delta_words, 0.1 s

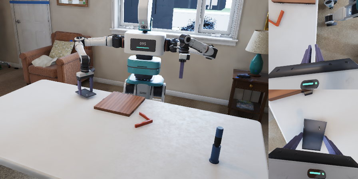R -356 733 1748, -1 100 0, -69 -1 -73, 96. L 342 532 1599, 0 100 0, 21 0 98, 16. Base. Camera 767, 1 37 93, 100 -3 0

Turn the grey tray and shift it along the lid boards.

R right 1 down 11 away 2 tipaway 0 close 14 L right 0 B500500500
